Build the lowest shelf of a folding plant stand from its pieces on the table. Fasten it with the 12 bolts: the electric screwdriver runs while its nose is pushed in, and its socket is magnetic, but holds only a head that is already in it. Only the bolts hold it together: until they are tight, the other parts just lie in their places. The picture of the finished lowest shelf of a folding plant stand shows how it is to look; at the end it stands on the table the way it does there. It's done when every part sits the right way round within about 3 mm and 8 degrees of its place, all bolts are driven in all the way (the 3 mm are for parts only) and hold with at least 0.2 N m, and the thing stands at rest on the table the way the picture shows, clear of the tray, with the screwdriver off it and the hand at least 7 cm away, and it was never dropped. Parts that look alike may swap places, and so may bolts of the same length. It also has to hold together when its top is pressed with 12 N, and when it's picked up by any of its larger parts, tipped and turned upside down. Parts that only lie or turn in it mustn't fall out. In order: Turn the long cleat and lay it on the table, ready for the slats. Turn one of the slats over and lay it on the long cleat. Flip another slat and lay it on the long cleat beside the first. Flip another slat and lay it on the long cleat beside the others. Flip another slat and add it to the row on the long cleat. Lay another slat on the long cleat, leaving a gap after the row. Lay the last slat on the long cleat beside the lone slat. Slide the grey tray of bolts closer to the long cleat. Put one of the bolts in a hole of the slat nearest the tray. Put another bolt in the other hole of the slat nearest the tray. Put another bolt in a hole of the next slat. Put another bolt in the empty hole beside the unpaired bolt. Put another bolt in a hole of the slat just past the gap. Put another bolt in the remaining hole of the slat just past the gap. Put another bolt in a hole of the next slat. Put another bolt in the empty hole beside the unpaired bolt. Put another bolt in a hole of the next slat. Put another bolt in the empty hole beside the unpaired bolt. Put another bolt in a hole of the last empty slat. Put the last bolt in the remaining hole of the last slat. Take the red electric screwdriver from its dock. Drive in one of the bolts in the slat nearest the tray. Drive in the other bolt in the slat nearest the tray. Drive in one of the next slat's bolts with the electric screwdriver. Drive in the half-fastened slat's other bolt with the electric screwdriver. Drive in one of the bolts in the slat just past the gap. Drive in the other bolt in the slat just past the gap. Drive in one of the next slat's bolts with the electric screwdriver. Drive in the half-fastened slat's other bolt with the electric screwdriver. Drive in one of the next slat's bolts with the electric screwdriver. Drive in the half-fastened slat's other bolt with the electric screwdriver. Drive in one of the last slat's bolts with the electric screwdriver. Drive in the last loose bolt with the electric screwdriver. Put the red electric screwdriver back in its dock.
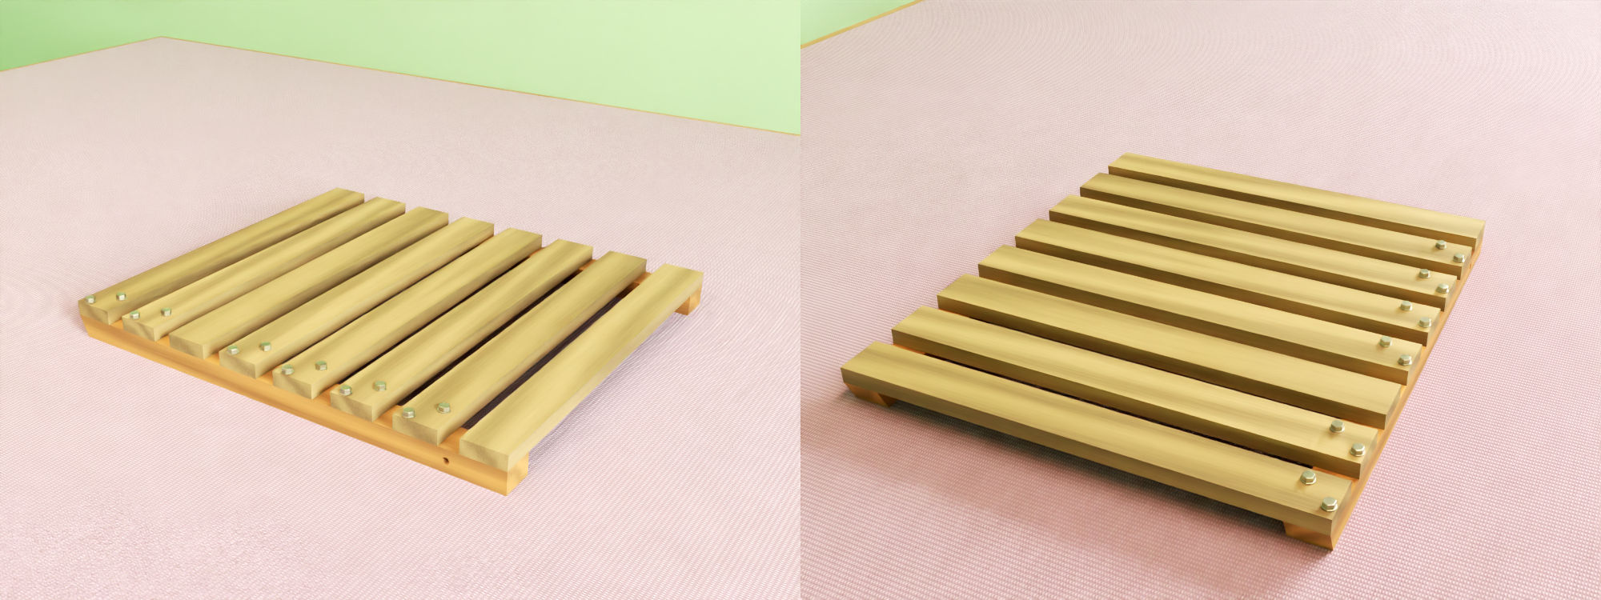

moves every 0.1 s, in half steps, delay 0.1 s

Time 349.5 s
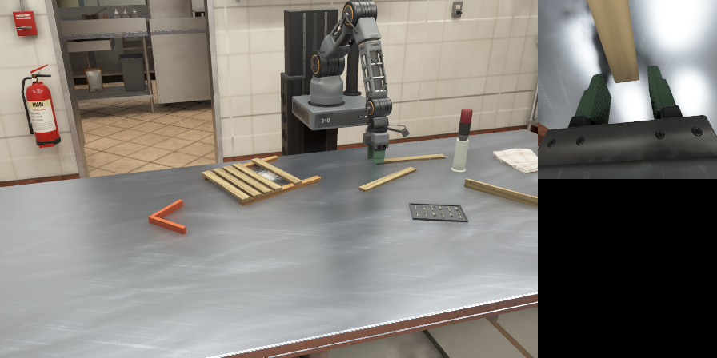C523 R596654650501600499517499402046e582530687

R557454512
R580466512500500500503
R593478512
R598486513500500500504
R598496516
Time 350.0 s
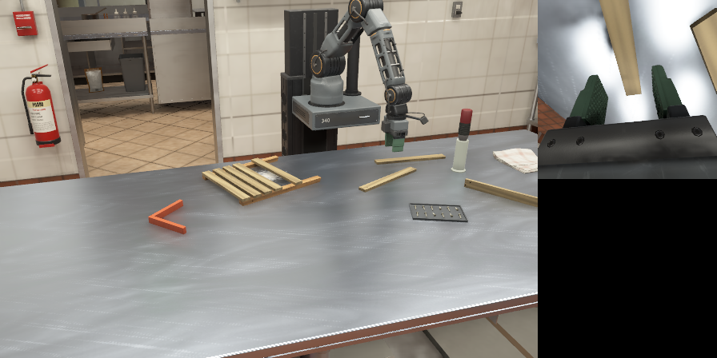C523 R615644653501600499517499402057e588525695

R596502517
R595508518
R595512518
R586516517
R575516513500500497505
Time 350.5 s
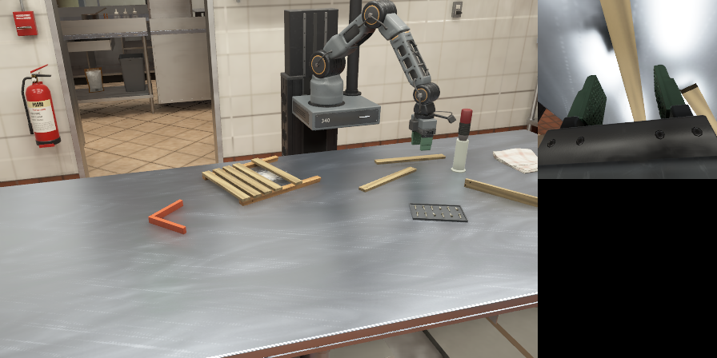C523 R641646658500600500517499402058e602531698

R557512509
R538508506
R518504504
R506500501500500500505
R500500500500500500497
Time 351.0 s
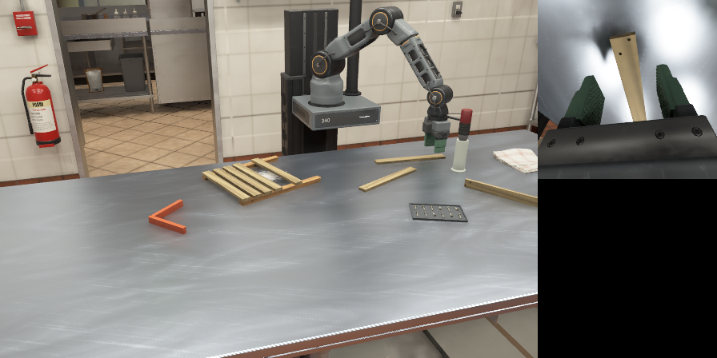C523 R652648660501600500517500402063e609537699

R500500500
hold
hold
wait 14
R500502500500500500491
R499510498
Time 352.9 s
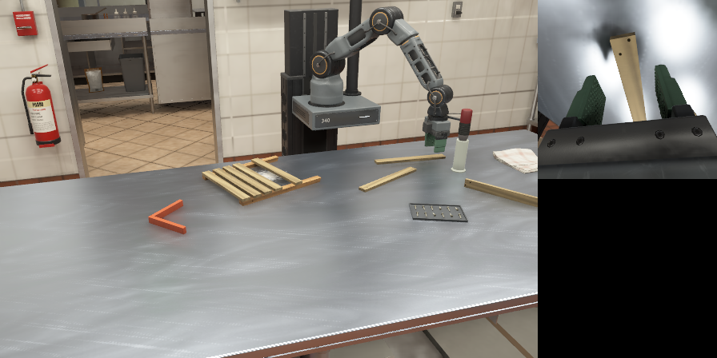C523 R652648660501600500517500402060e609537699

R499520498500500500483
R498528497
R499530498500502500500
R499528498
R500522500
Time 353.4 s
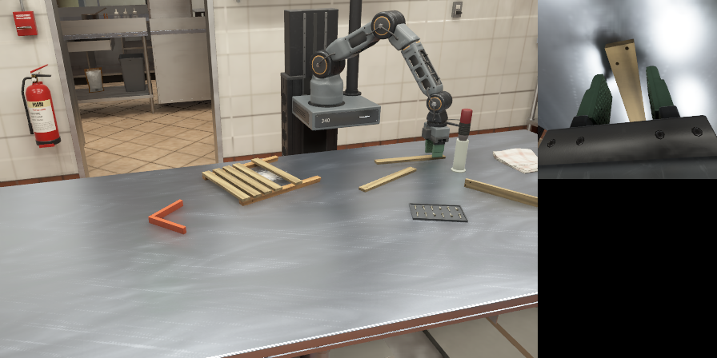C523 R652654659501600500517500401043e610540698

R500510500
hold
R500500500500500500460
R500500500500500500460
R500500500500500500460
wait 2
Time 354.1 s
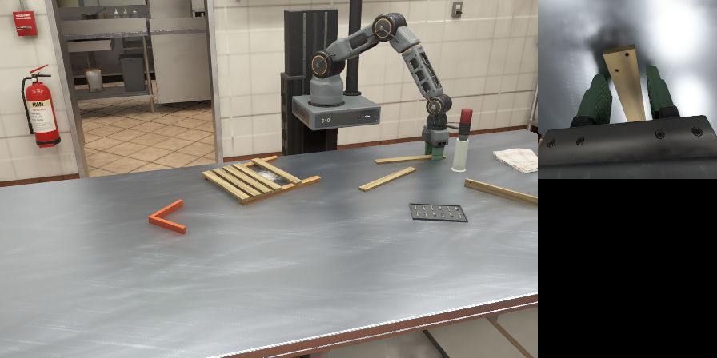C523 R652656659501600500516500401042e611542697

R500500500500500500467
hold
hold
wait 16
R500492500
R500476500
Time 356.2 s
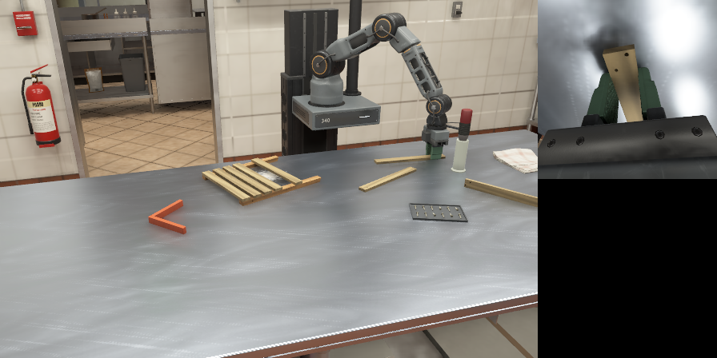C523 R652656659501600500517500401026e611542697

R496454498500498500500
R486434495500496500500
R466426486500490500500
R436434476501478502500
R414444467501470502500
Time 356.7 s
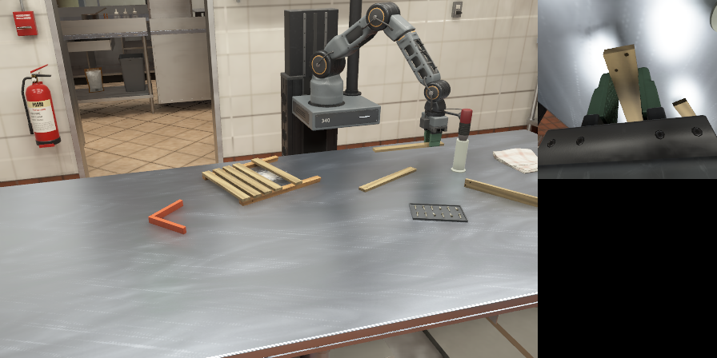C523 R647641657502600499523499403026e605533700

R403448466500468500500
R402450467500468500500
R403452469500468503500
R406454469500468503500
R406454469501468502500
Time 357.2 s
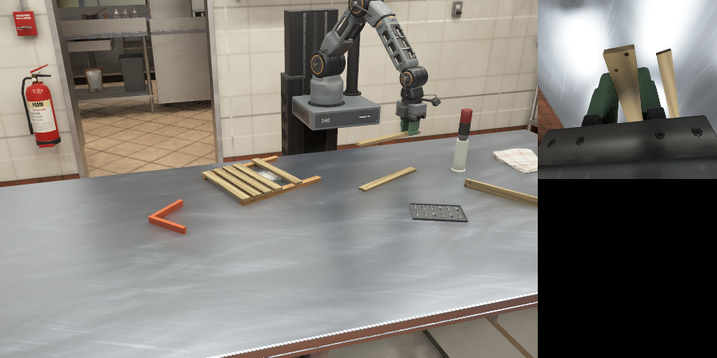C523 R622628648501600500550499413026e589521701

R406452466500468500500
R406450466500468500500
R406450466498468501500
R406452466500468503500
R406456466500468503500
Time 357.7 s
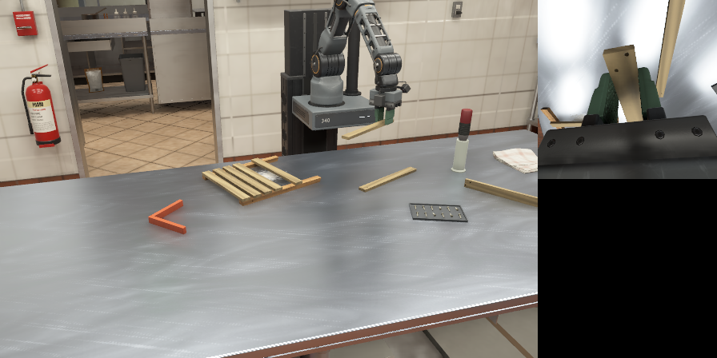C523 R596615639501600499573499432026e575515704

R406458466500468500500
R409458467500468500500
R416458466500472503500
R431464472500476503500
R451474482500484500500
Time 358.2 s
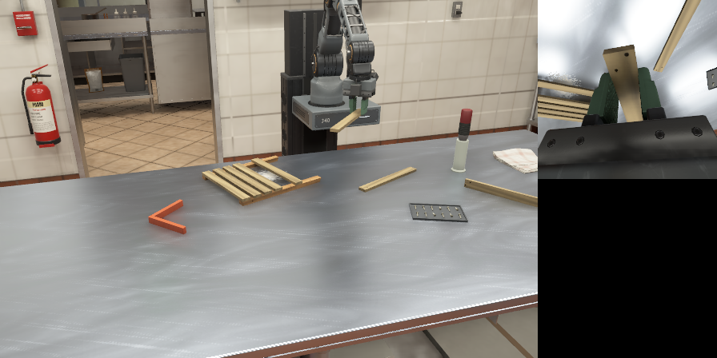C523 R572603631500600499589500455026e566513705

R471486489500490500500
R488494494
hold
hold
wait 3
B506500500
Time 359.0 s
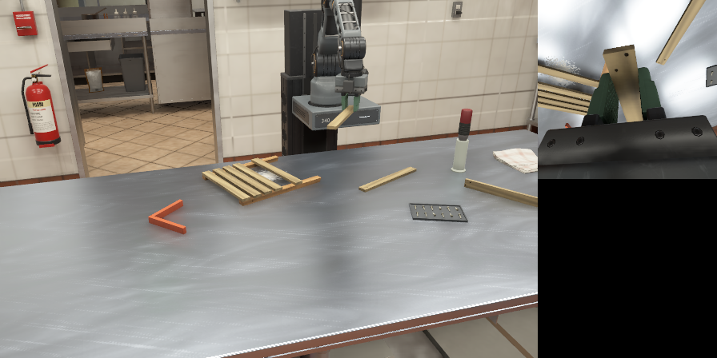C523 R567601628500600500592500461026e563513704

B518500500
B529500500
B529500500
B517500500
hold
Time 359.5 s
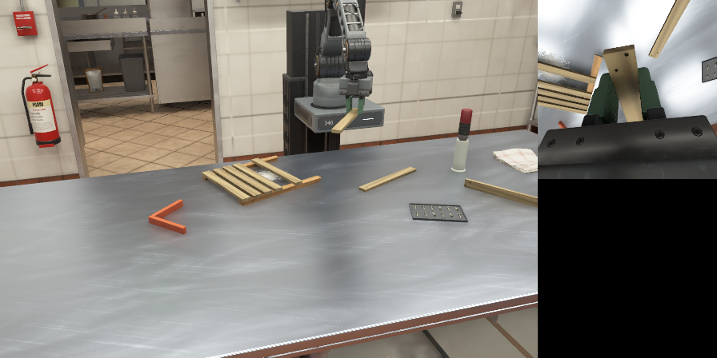C523 R570601618500600500592500461026e566513695

hold
hold
hold
hold
hold
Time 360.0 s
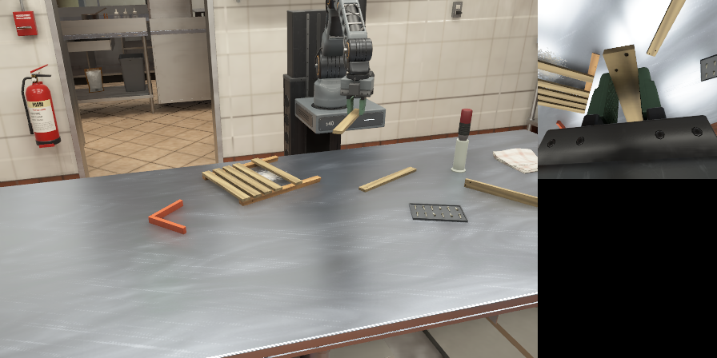C523 R570601618500600500592500461026e566513694

hold
hold
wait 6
R491504502500498500500
R479510506500494500500
R459518512500486500500
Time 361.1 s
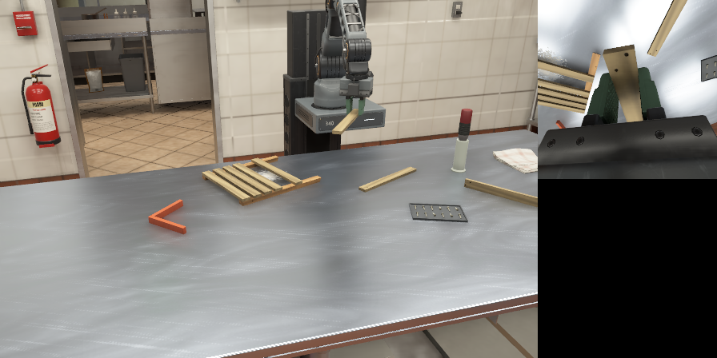C523 R569601618500600500593500462026e566513694

R439526516500480500500
R422534520500476500500
R409540522498470501500
R403542524498468501500
R402544527501468502500
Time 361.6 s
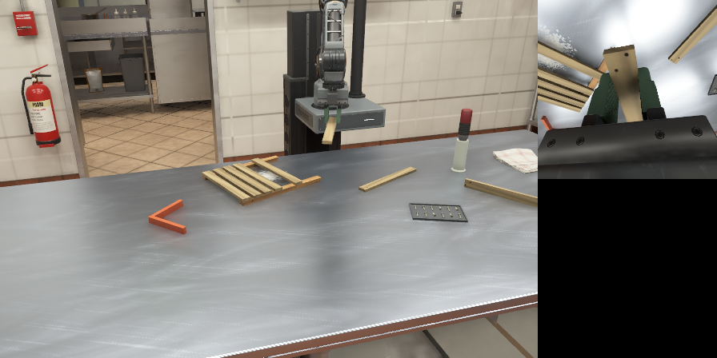C523 R549610623500600499599500484026e560513693

R403544524501468502500
R404544523498468501500
R403544521498468501500
R403544521501468502500
R400542521501470502500
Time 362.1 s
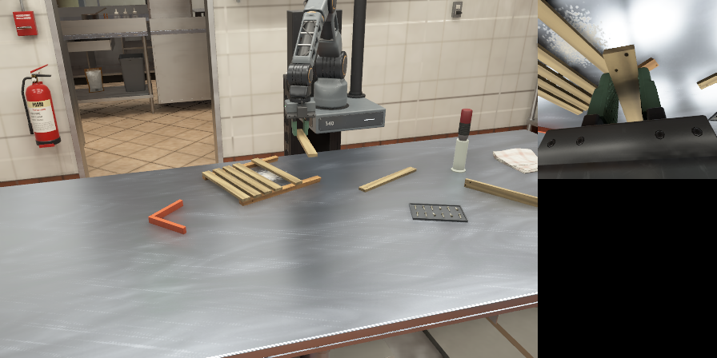C523 R523622629500600499599501514026e548517690

R401542523498468501500
R401542523498468501500
R400542524500468500500
R404542523500470500500
R409544522498470501500
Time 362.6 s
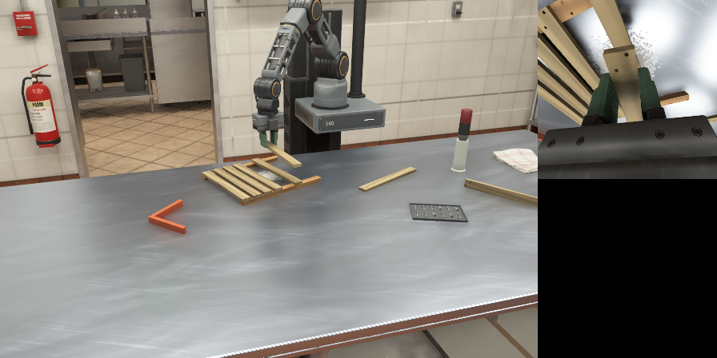C523 R496634636500600499591501542026e533525687

R429548516500476503500
R452552509500482503500
R474546502
R490538500
R499522498500500500500
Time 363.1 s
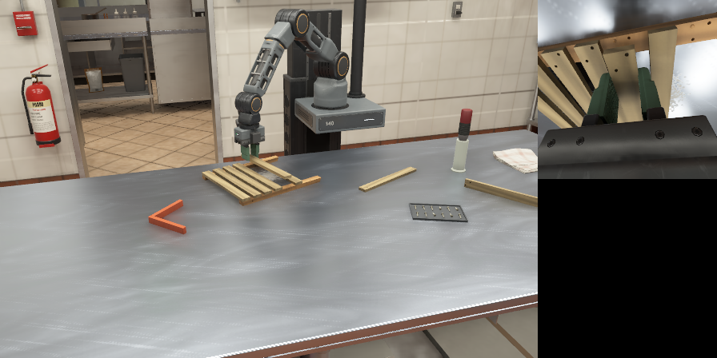C523 R481646639498600499583502556026e522536684

hold
hold
hold
R500500500
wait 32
R500502500
R504512502502500499500
R505522504503500500500
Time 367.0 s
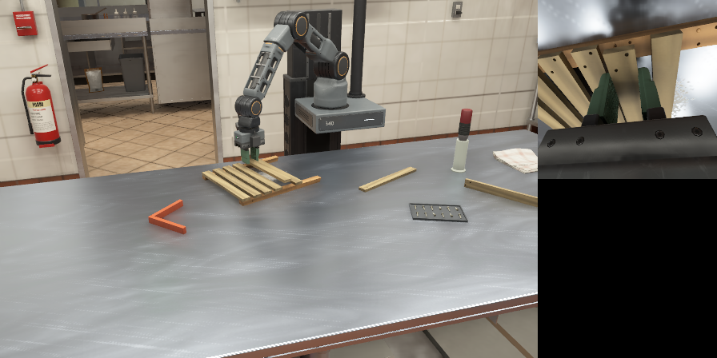C523 R482649638498600499583502556026e521538683

R504520502503500500500
R502514499
R500510500
R500508500
R500506500501500502500
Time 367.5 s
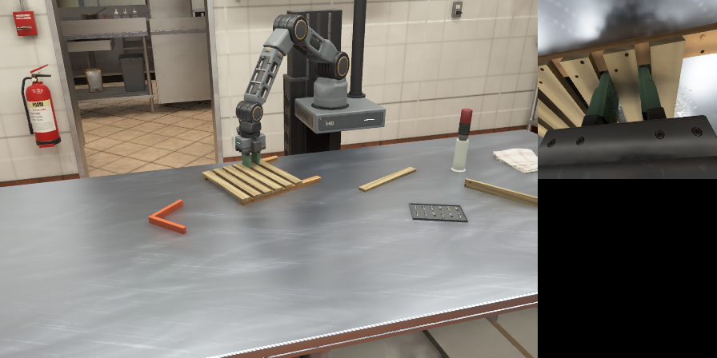C523 R482653639499600501582501557026e520540681

R500506500501498502500
R500506500501500502500
R499506498500504500500
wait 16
R499506498500504500514
R499506498500504500503
hold
hold
hold
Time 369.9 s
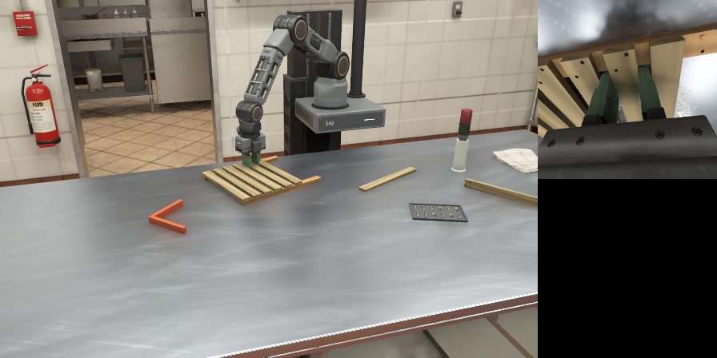C523 R482653639499600501583500556029e520541681

hold
hold
hold
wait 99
R498498504
R491492514
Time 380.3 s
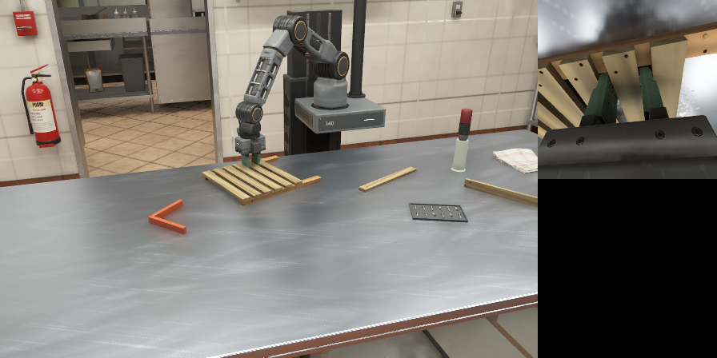C523 R482654639499600501584500555029e520541681

R486482521
R486466521
R500454510500494500504
R524456479500480500500
R551468448500466500508
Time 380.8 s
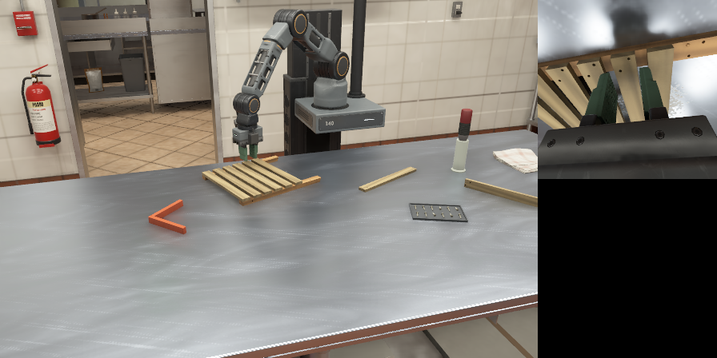C523 R480646642498600501582501558029e521536685

R568488430500456500500
R575498427500454500509
R582502430500454500500
R586500431500454500504
R587500436499454498500
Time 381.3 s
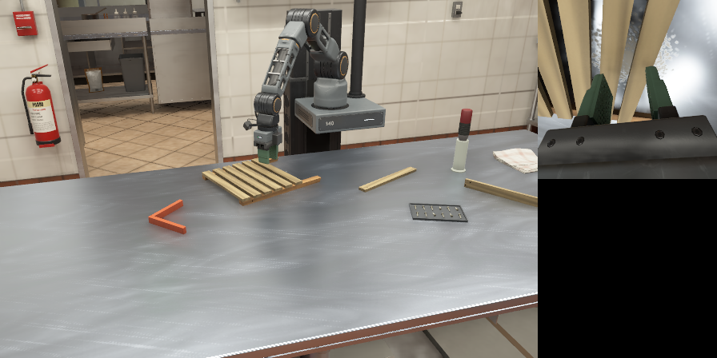C523 R500643624498600501552501585045e531535678

R588502437499456498504
R590502443499456498500
R594502448499456498504
R593502454499456498500
R597502459499456498503
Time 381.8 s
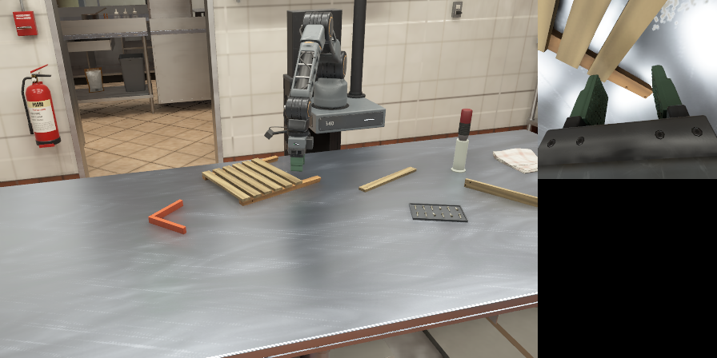C523 R525644608498600499513501599054e543538670

R599502462499456498500
R600502466499458498500
R601506471500458500500
R603508474500458500503
R605508480499458498500
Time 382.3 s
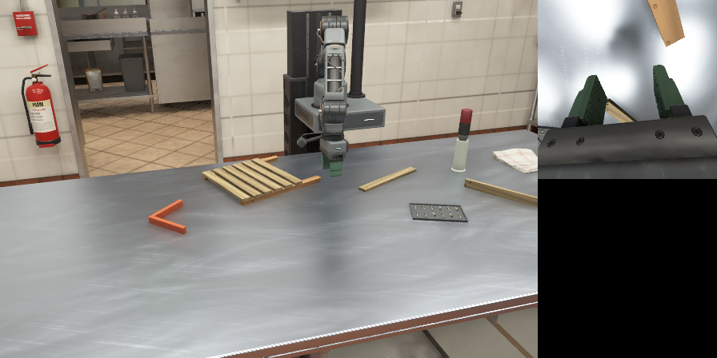C523 R552645599499600499472501596060e557541665

R603508484499460498500
R593510487499462498500
R578512490499468498500
R555510496499478498500
R533504497500486500500
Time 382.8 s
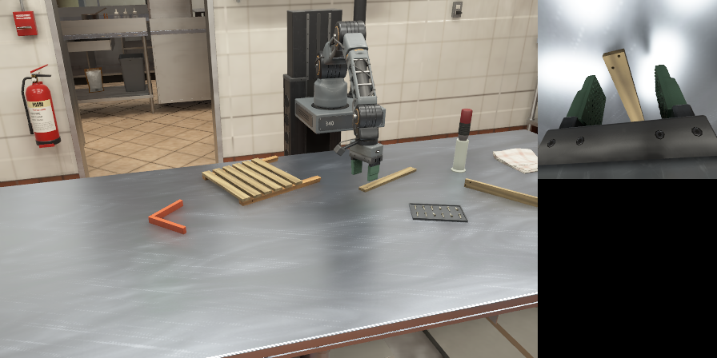C523 R577647595500600498442502581060e570545663

R516502498
hold
hold
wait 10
R500500500500500500491
R501508502
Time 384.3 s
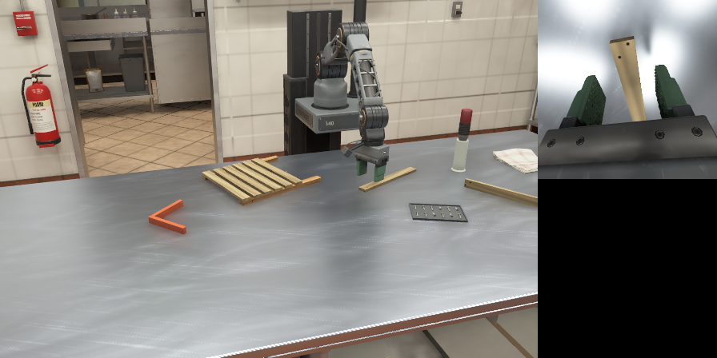C523 R580648595500600498438502579060e572546663

R502518503500500500483
R502526503
R504528502
R504528502
R501526502
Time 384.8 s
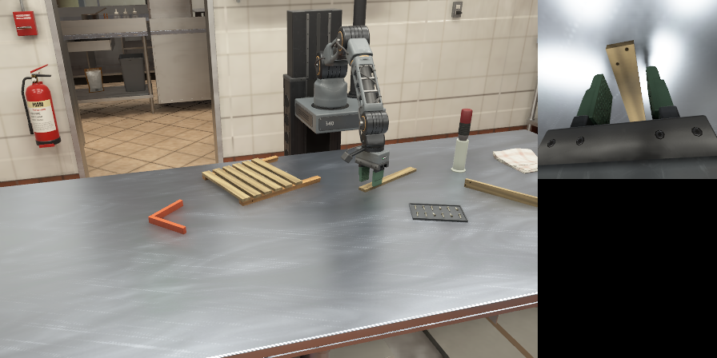C523 R580654596500600498438502579043e573549661

R500516500
hold
hold
R500500500500500500460
R500500500500500500460
R500500500500500500460
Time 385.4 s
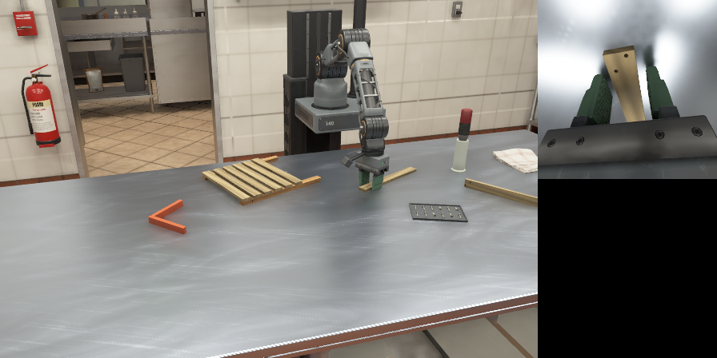C523 R581657596500600498438502579043e573551660

hold
R500500500500500500467
hold
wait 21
R500494500
R500478500
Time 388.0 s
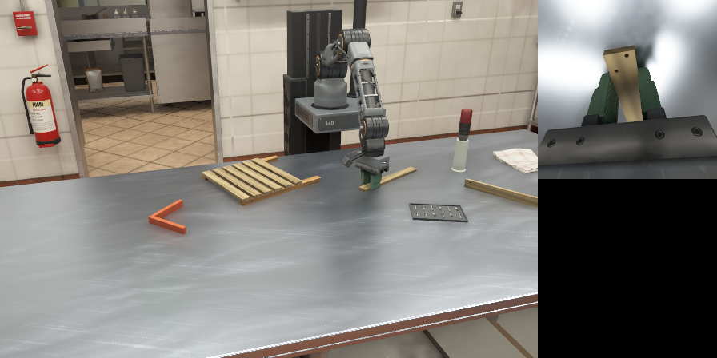C523 R581656596500600498438502579026e573551660

R496458501502502499500
R486438505502506499500
R467438510500514500500
R436458521500530500500
R408484531500542500500
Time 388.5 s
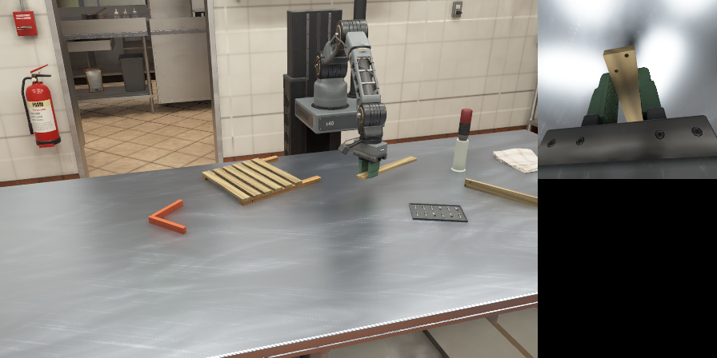C523 R579646596500600498441502581026e571543664

R396496535500546500500
R397498536500546500500
R398496538500548500500
R402494543501548502500
R403498547503548500500
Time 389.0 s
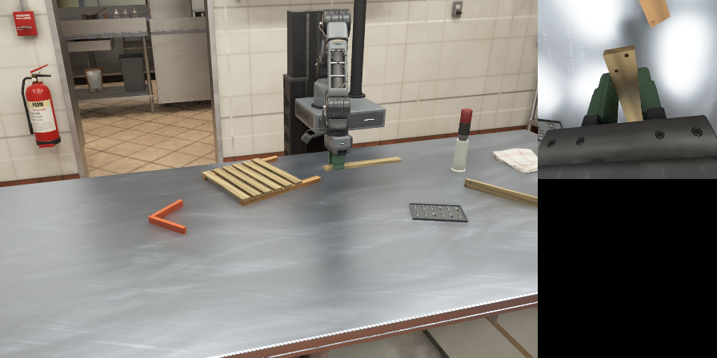C523 R551642606500600497481503598026e557535669

R408500551500548500500
R410500557500550500500
R413496564501550502500
R417494569501550502500
R419494572500552500500
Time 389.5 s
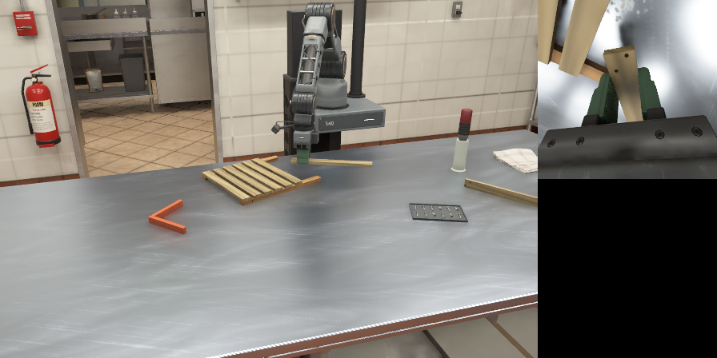C523 R525642620499600498527502596026e545530676

R425496573500552500500
R428498578503554500500
R432498582503554500500
R440506579500548500500
R456522561500538500500
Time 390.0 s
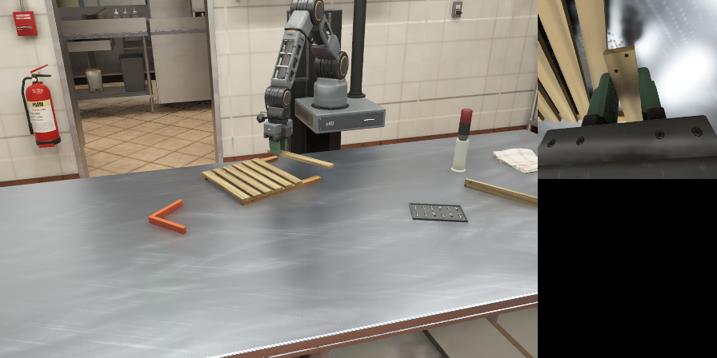C523 R505641641499600499570501572026e535525686

R474534538501524502500
R489536516501510502500
R500528503
R502514499
hold
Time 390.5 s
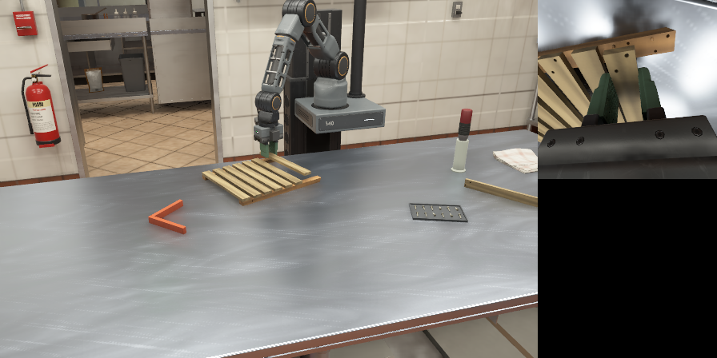C523 R498648650498600500583502556026e529528687

hold
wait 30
R500502500
R502510499502500499500
R503518500504500499500
R503518500
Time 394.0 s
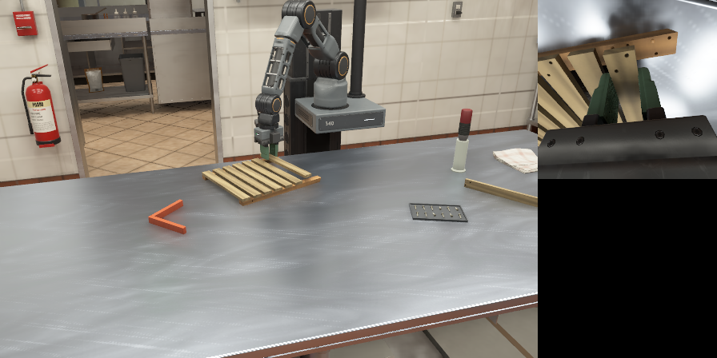C523 R499650650499600501582501557026e528529687

R500512500
R500510500
R500508500
hold
R500502500503498500500
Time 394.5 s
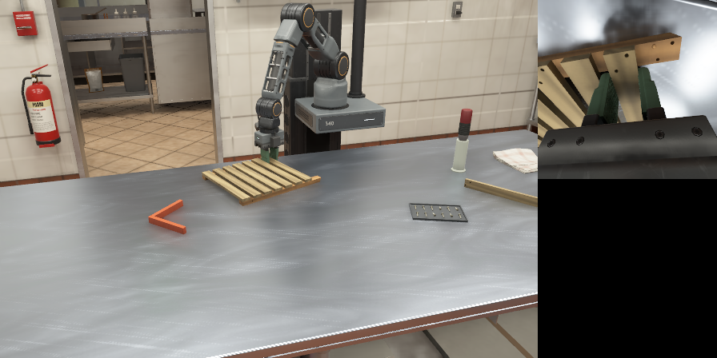C523 R499653650498600501582501557026e527531685

R500502500503500500500
R499502498500504500500
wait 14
R499502498500504500514
R499502498500504500503
hold
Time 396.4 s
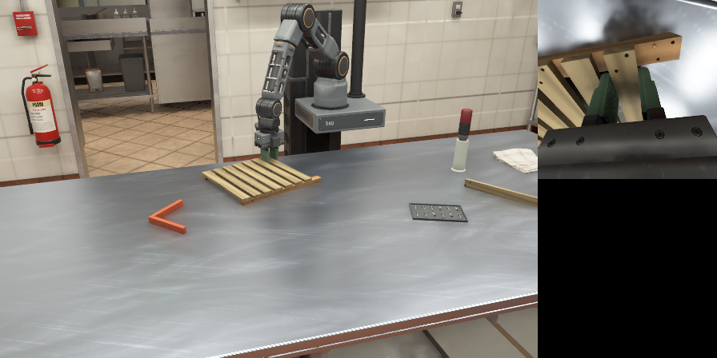C523 R499653650499600502583500556026e527531685

R500502500
hold
hold
hold
hold
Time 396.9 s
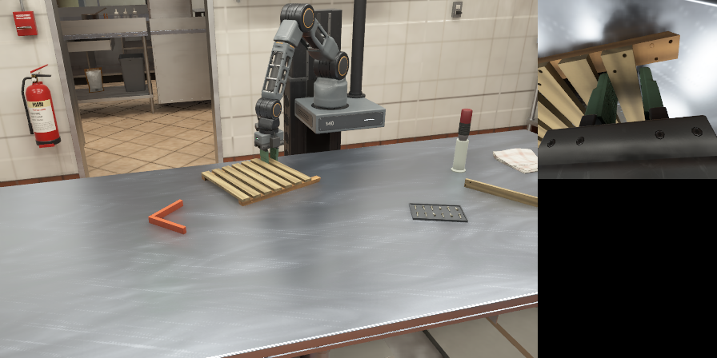C523 R499653650499600501583500555030e527531684

hold
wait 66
R496498508
R490492520
R485474524
R486454521500500500503
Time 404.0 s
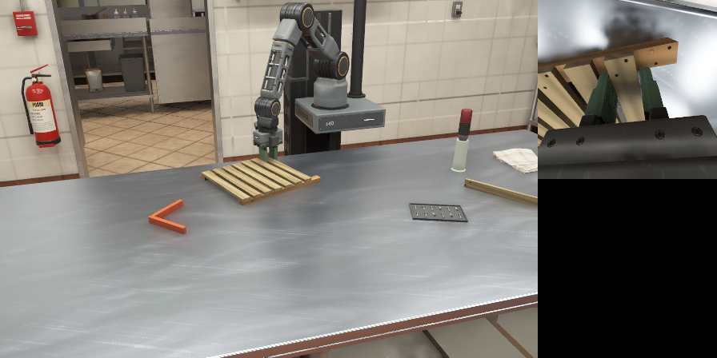C523 R497652653499600502583500555030e526531686

R502450493504512502500
R526458452508530504495
R545470420512544506500
R551480408515548506490
R555486407515550503500
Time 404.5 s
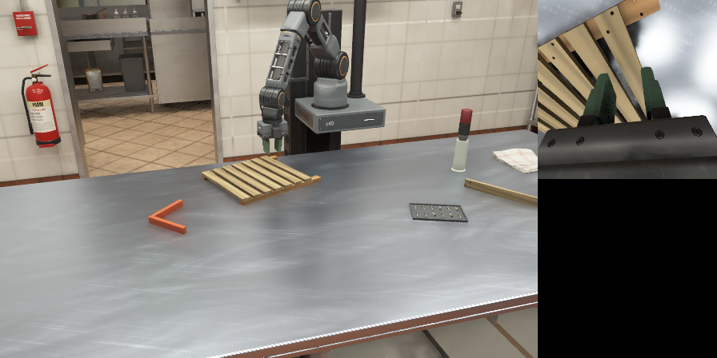C523 R503641643497600508594500534032e533526686

R561488408514550502492
R565490414514550502500
R568492420514548502500
R573494424514548499500
R580494426513548497495
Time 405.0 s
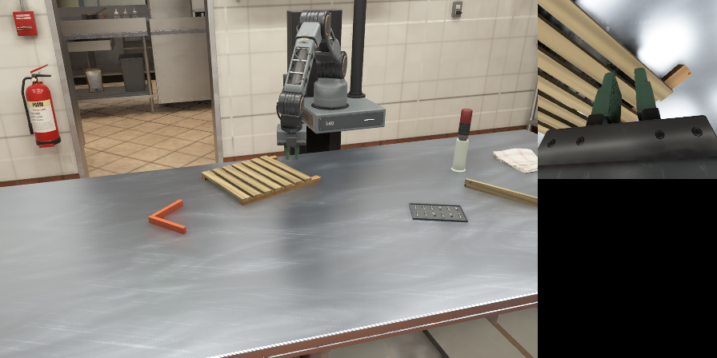C523 R520638620502597523599500489020e541536672

R585496427512546496500
R589498429511546494500
R592498432512544493500
R594494435511544491496
R596496441510544493500
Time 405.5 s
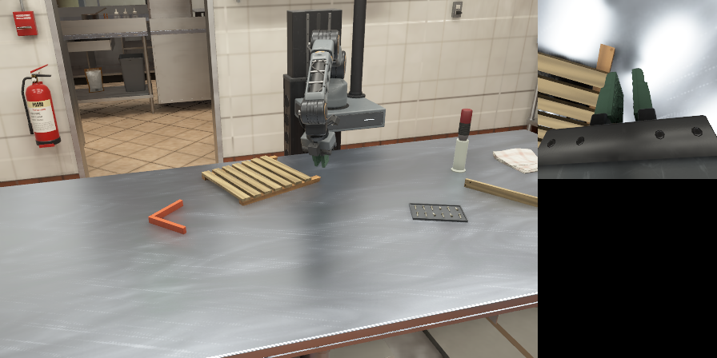C523 R544637601519594530586500448011e549552661

R595500447508544491500
R601502451507542490500
R603498451507542490500
R606498457507542490500
R606500461506542488497
